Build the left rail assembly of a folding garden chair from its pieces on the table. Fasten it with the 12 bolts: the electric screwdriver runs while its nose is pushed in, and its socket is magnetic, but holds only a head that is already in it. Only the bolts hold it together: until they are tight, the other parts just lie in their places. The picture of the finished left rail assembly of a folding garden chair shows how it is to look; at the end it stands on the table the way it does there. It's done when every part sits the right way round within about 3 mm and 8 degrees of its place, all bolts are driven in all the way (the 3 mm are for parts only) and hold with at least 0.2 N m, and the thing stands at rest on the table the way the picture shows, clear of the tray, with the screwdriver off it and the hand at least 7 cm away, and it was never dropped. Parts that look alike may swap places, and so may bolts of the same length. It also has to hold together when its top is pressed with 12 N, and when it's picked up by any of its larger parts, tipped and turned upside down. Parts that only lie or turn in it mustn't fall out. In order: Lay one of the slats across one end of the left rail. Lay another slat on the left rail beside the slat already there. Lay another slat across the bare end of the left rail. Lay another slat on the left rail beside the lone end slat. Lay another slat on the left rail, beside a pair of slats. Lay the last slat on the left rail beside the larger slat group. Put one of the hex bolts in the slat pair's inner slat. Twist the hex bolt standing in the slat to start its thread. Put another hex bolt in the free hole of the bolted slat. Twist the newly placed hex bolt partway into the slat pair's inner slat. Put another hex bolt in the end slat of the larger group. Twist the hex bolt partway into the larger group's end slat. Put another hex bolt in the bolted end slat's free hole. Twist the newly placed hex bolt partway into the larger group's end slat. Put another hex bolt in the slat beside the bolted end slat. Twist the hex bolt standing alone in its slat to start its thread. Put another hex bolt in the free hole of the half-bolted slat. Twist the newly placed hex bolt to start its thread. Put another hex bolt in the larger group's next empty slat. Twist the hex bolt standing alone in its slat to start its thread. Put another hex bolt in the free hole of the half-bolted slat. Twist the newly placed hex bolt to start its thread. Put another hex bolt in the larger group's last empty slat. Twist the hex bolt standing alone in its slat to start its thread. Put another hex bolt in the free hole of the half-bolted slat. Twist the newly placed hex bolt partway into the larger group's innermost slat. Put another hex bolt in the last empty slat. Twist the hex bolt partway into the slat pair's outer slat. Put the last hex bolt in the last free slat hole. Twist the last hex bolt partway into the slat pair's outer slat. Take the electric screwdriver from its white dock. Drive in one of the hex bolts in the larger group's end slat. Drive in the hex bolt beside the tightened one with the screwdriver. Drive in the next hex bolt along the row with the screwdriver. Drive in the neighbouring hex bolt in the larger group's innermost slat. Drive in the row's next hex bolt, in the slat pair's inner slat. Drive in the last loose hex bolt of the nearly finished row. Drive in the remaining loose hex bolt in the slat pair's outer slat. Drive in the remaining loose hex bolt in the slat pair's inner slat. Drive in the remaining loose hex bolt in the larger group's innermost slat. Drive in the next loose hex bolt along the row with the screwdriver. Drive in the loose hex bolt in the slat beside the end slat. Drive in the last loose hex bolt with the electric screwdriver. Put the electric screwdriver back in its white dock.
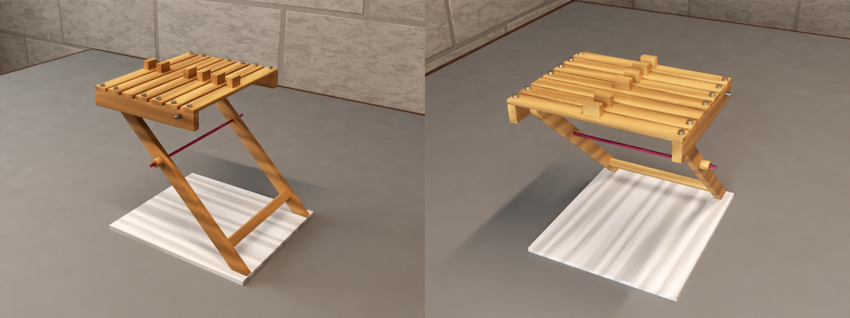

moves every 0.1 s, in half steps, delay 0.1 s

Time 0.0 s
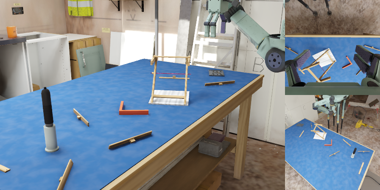C518 R577545579500600500442500419120e608524654

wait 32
R500492500
R500476500e500476500
R500462500e500460502
R500458500e500454502
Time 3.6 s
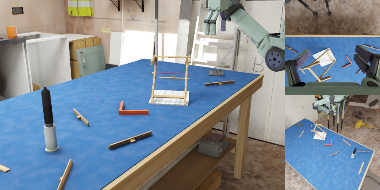C518 R577541579500600500442500419120e608523653

R500470500
R500484500e500482502
hold
hold
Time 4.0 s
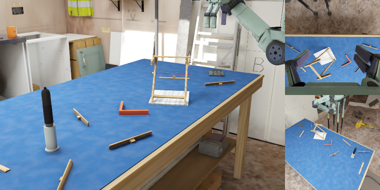C518 R577536579500600500442500419120e608515654

hold
hold
hold
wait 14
B501503500
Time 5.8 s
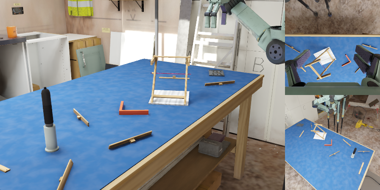C518 R577536579500600500442500419120e608515654

B502507500
B504512500
B506517500
B507521500
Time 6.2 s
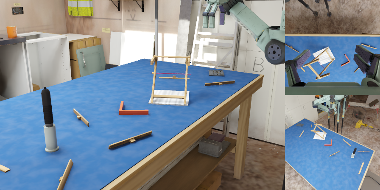C518 R574536577500600500442500419120e606515652

B508526500
B509529500
B511533500
B512536500
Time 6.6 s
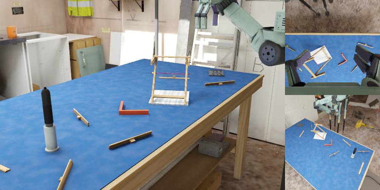C518 R563536569500600500442500419120e594515643

B512538500
B513541500
B514543500
B514544500
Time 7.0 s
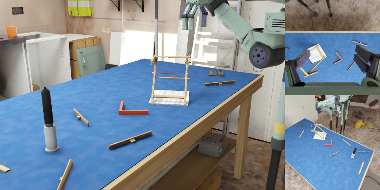C518 R548536558500600500442500419120e580515633

B514544500
B514545500
B515545500
B515544500
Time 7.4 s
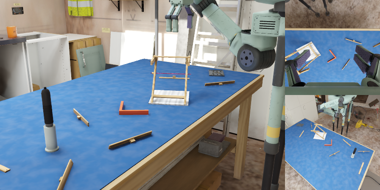C518 R535536548500600500442500419120e568515624

B514542500
B513541500
B512539500
B511535500
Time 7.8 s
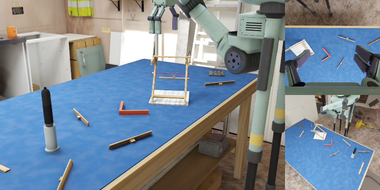C518 R519536537500600500442500419120e552515613

B510531500
B509527500
B508524500
B506520500
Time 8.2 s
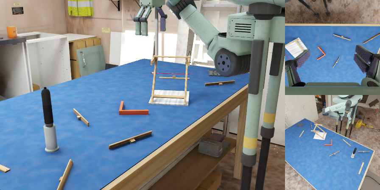C518 R507536528500600500442500419120e539515603

B505516500
B503510500
B502505500
hold
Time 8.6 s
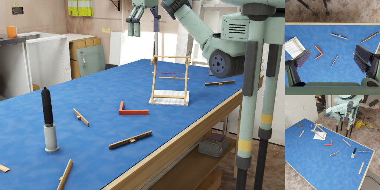C518 R503536525500600500442500419120e535515599

hold
hold
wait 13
R500502500500502500500
R500508498500508500500
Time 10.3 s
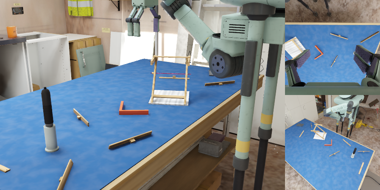C518 R503536525500600500442500419120e535515600

R498518498500520500460
R496530496500534500460
R494540492500546500460
R492550488500556500460e504502504
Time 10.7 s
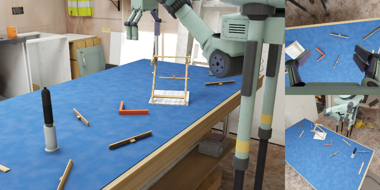C518 R503540525500600500428500431109e538514600

R492556488500564500460e490518506
R492558490500566500460e482526508
R492554492500566500460e480530508
R492554490498568500460e486520506
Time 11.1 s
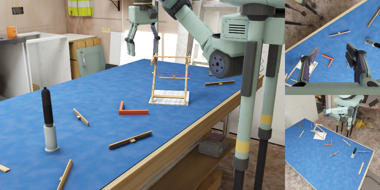C518 R501552522501600501405501470071e535518601

R492554488498570500466e486522504
R494556488500570502500e482524504
R496560488500566502500e478528502
R492560490500566500500e482524504
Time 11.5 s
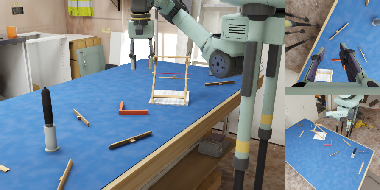C518 R500562520501600500401500514039e532522602

R490558492500566500500e484526502
R490556492500566500500e484526502
R492556490500568500500e480528500
R492554488500568502500e486514498
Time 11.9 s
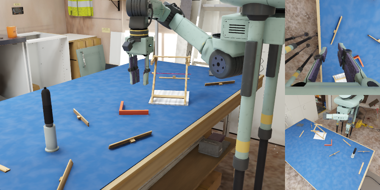C518 R498577518501600501423500563033e527528602

R490554488500568502500e482524498
R488552490500566502500e482524498
R488554490498568500500
R490556492498568500500e484524498
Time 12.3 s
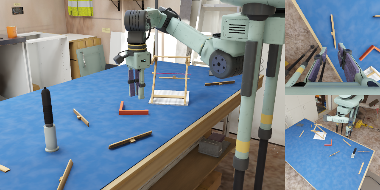C518 R496588516500600500462500593033e524532601

R494554492500568500500e482530498
R494556490500568500500
R494554488500568502500
R494554488500568502500
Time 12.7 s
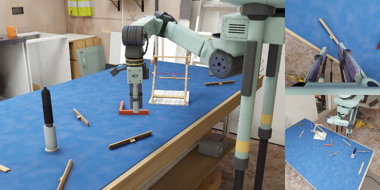C518 R494600514501600500511500599033e520535600

R494554488500566500500e486502486
R492556490500566500500
R494552490500564502500
R496546490500558502500
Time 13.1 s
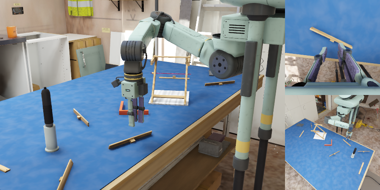C518 R493612512501600500556499583033e517535596

R498538490500546500500
R498524494498530500500
R498512496498518502500
R500506498500508500500
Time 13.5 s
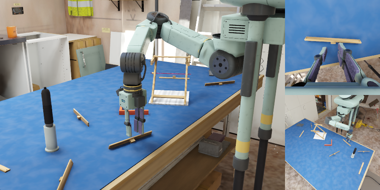C518 R492619510500600500578500562033e515536594

hold
R500500500500500500500
hold
hold
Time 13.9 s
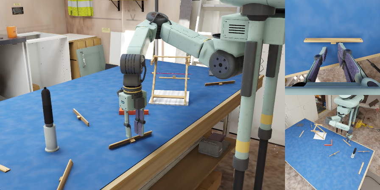C518 R492620510500600500580499560033e515536594

hold
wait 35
R504502498
R506504496
R508510496
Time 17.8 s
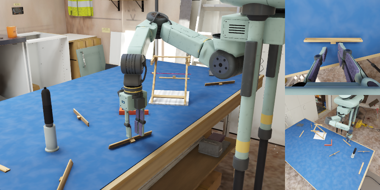C518 R493620509500600500580500561033e515536594

R508514496
R508516496
R506516498
R500512502
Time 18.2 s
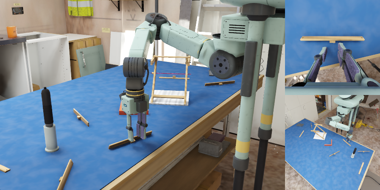C518 R494623509500600500580500561033e514537593

R494510506
R490506512
R488502516
R488500518
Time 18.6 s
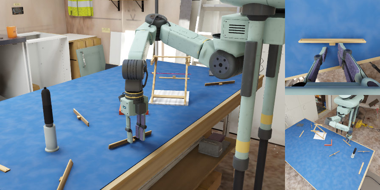C518 R492624511500600500580500561033e515538595

R488500518
R488500514
R490498512
R494498508
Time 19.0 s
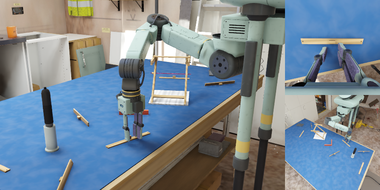C518 R490624514501600500580500561033e516538597

R496500506
hold
hold
hold
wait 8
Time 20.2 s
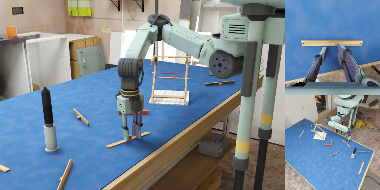C518 R490624515500600500580500561033e517538597

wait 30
R498498502
R496500504
R494502508
R494506508
R494506506
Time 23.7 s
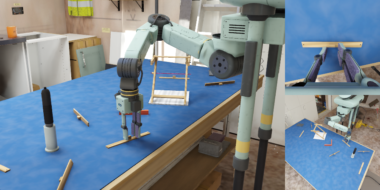C518 R489625516500600500580500561033e517538598

R496506504
R498506502
R498506502
hold
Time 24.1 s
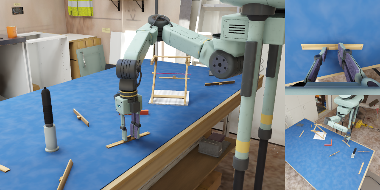C518 R488626517500600500580500561033e517539598

R500500500
R500500498500500500482
hold
R500500500
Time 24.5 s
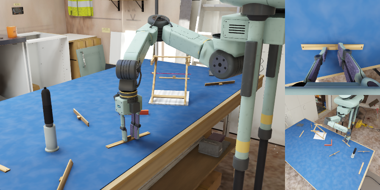C518 R488626516500600500580500561024e517539598

hold
hold
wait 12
R500496500
R500490498
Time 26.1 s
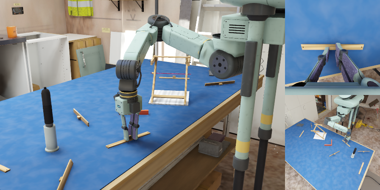C518 R488626517500600500580500561018e517539598

R500480500e504498504
R502472504
R506462518500502500500
R512454532500504500500
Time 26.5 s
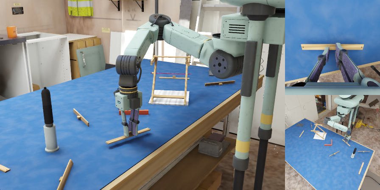C518 R488621517500600500580500560018e518538599

R518450554500508500500e554506550
R522450572500512500500e570516564
R524450582500514498500
R524448586502514498500
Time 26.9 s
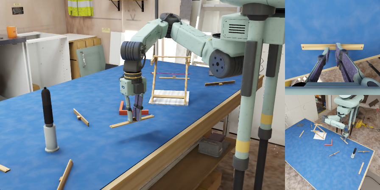C518 R493609532500600499584501554018e535537611

R520446588502514498500
R514446590500514500500
R514446592500514500500e594496533
R516448592502514498500
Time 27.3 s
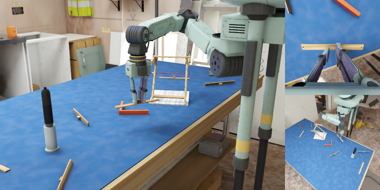C518 R497598550499600499589501545018e555534620

R518452586502514498500
R518456584502514498500
R522454584500514500500
R528452586500514500500e580504508
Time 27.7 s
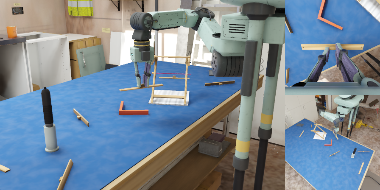C518 R501588568500600500593500536018e573533623

R534452586500514500500
R538456580502512498500e578490494
R542454580502514498500
R542452580502514498500
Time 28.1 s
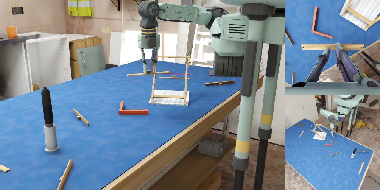C518 R508579584500600500596500528018e586533623

R542456584500514500500
R540464588500514500500
R537478594500516498500
R535490598502516498500
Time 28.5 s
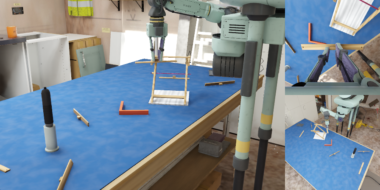C518 R517570601499600499598501517018e601533620

R535498600502516500500e542502488
R535502602502516500500
R533502600502516500500
R531502598502516500500
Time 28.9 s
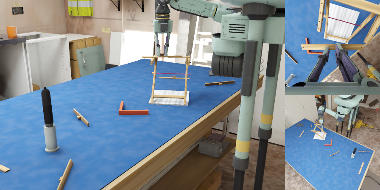C518 R525569625500600499600500504018e611535618

R531498598502516500500
R535500598502516498500e512476486
R535502596502516498500
R532500592502516500500
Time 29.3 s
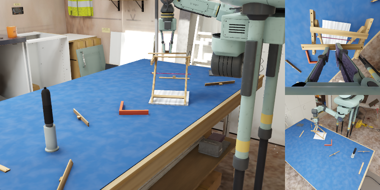C518 R533569646500600499600499493018e614533616

R528502584502514500500
R522502568502512500500
R512502548
R504504526502504500500
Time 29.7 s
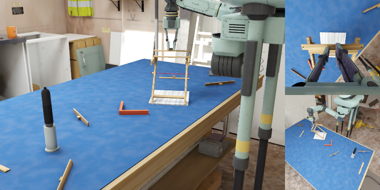C518 R538569660500600499599500484018e613534617

R500502512
hold
hold
hold
hold
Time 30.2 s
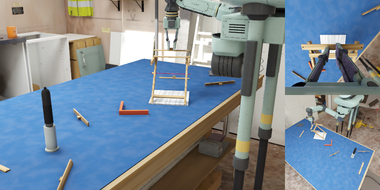C518 R538570662500600500599500483018e612534617

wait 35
R500502500
R502506498
R502510498
R502512498
R502514498
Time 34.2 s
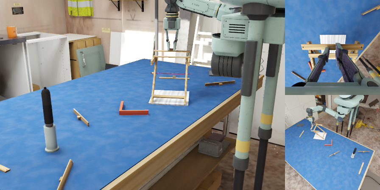C518 R538571661500600500599500483018e613535617

R504514498500500502500
R504514500
R502514500
R500512498
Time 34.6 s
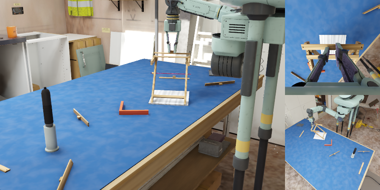C518 R539574661499600500599501483018e615536617

R500510500
R502506500
R502504500
R500504500
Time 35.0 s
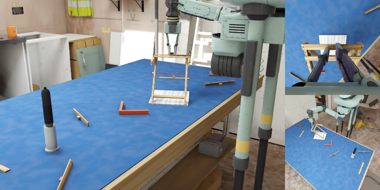C518 R539576661499600500599501483018e615537617

hold
hold
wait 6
Re502468488
hold
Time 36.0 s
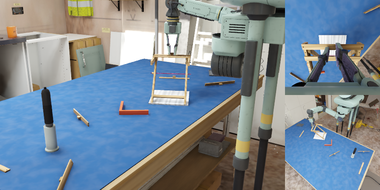C518 R539576661499600500599501483018e615535616

hold
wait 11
R498500500
R498498500
hold
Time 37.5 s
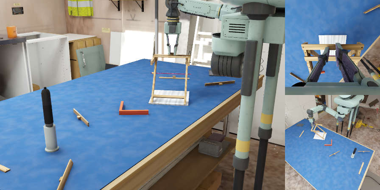C518 R539576661499600500599501483018e615533616

R498498500500500498500
R498500500
R498502500
R500504500
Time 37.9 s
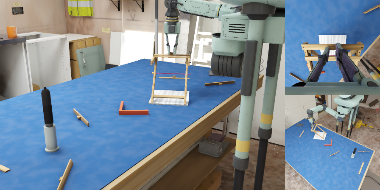C518 R538576661500600500599500483018e614532616

hold
hold
R500504500
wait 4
Re498486494
hold
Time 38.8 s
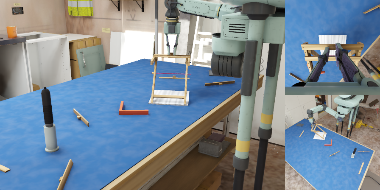C518 R538576661500600500599500483018e614531615

hold
hold
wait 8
R500504500500500500514
R500504500500500500509
